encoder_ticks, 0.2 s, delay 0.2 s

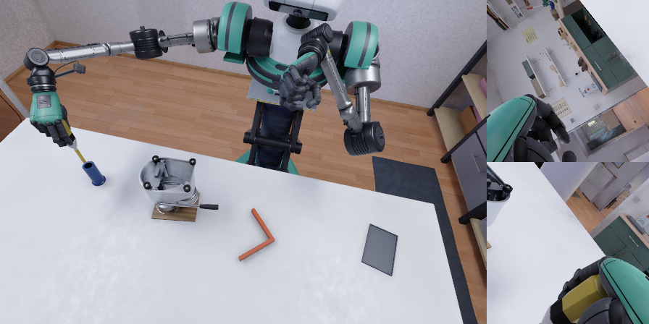R joints 58 74 -26 54 105 -78 -59, 516 -602 237, 14 5 -99, 86 50 15, 26, tips 14 24 124, 22 66 125, 6 64 125, -10 44 56, -22 42 51. L joints 70 13 -44 139 2 -112 -40, 448 59 458, 85 49 -19, -50 87 3, 2, tips 17 -35 107, 18 -59 108, 7 -44 74, -10 -40 66, -21 -39 60. Torso joints 234. Base. Camera 925 -1 851, -60 -9 -80, -22 97 5
2706,2889,1749,2661,3237,1164,1376,26,14,24,124,22,66,125,6,64,125,-10,44,56,-22,42,51,2846,2201,1549,3628,2073,776,1597,2,17,-35,107,18,-59,108,7,-44,74,-10,-40,66,-21,-39,60,234,0,0,2048

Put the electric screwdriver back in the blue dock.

2651,2886,1760,2659,3268,1198,1354,11,17,51,115,20,48,119,6,53,121,-10,44,55,-21,42,50,2845,2202,1550,3630,2075,777,1596,1,17,-35,107,18,-59,108,7,-44,74,-10,-40,66,-21,-39,60,234,0,0,2048
